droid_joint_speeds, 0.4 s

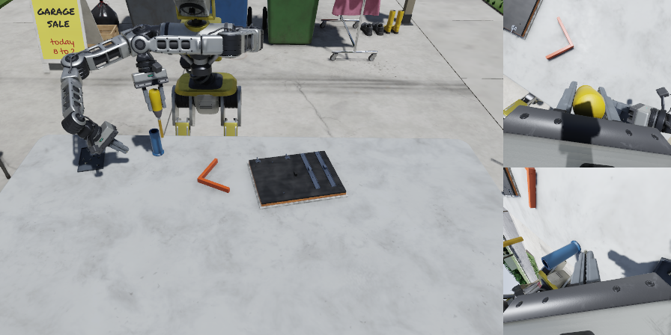R joints 81 53 -95 72 -51 83 -17, 455 -257 80, -27 58 -77, 37 -67 -64, 2. L joints 109 -11 -89 72 -92 100 -74, 442 -107 265, 34 16 -93, 42 -91 0, 37. Torso joints 349. Base. Camera 1570 227 978, -75 0 -66, -1 100 0

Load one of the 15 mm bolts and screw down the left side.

[-0.37, -0.26, 0.39, -0.30, 0.37, 0.17, -1.44, 1.00, -0.02, 0.08, -0.02, 0.00, -0.02, -0.03, -0.08, 0.75, 0.000, 0.000, 0.000, 0.000]
